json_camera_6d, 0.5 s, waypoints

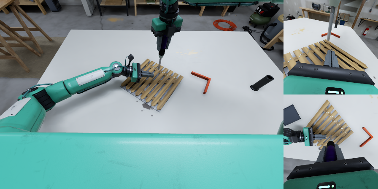R 98 -223 523, 1 51 86, 95 -28 16, 29. L 59 -117 667, 96 10 26, 5 86 -51, 2. Base. Camera 606, 0 -52 -86
{"right": {"position": [0.098, -0.223, 0.523], "rotation": [-0.325, -0.810, 0.487, 0.946, -0.282, 0.163], "gripper": 0.029}, "left": {"position": [0.059, -0.117, 0.667], "rotation": [0.273, -0.500, -0.822, 0.049, 0.861, -0.507], "gripper": 0.002}, "base": [0.000, 0.000, 0.000]}

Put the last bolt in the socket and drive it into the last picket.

{"right": {"position": [0.055, -0.224, 0.509], "rotation": [-0.633, -0.663, 0.400, 0.774, -0.544, 0.325], "gripper": 0.000}, "left": {"position": [0.045, -0.129, 0.665], "rotation": [0.167, -0.519, -0.838, 0.081, 0.855, -0.513], "gripper": 0.000}, "base": [0.000, 0.000, 0.001]}
